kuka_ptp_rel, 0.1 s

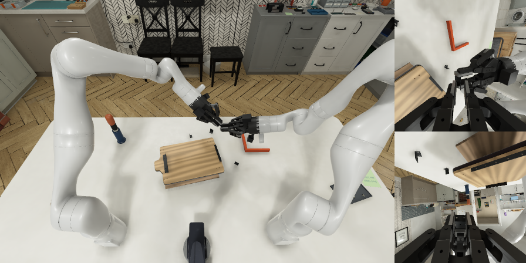R joints -31 43 -21 127 -80 56 -22, 455 -140 952, 22 91 -35, -96 27 10, 19. L joints 4 47 -34 82 -31 55 3, 471 -94 978, -28 -70 -66, -9 -66 74, 14. Camera -84 -1 1581, 63 -1 -77, -1 -100 0

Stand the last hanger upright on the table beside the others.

R: GRIP(0.1)
L: PTP_REL {A1 0.10, A2 0.06, A3 0.01, A4 -0.06, A5 0.01, A6 -0.05, A7 -0.04}
